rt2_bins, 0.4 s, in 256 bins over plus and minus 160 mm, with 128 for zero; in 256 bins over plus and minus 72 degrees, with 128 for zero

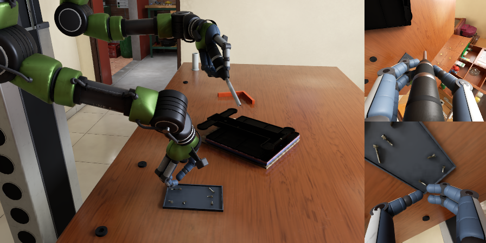R 364 -90 30, -22 3 -97, -58 -80 11, 6, tips 0 -12 130, 12 11 131, -12 11 131. L 461 106 280, 46 -59 -67, 56 -40 73, 20, tips 0 19 145, 12 -19 146, -12 -16 145. Base. Camera 518 -727 511, -18 89 -42, 98 20 -2

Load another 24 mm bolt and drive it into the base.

0 128 128 125 128 128 128 242 128 128 128 128 128 128 128 128 128 128 128 128 128 128 128 245 128 128 128 128 128 128 128 128 128 128 128 128
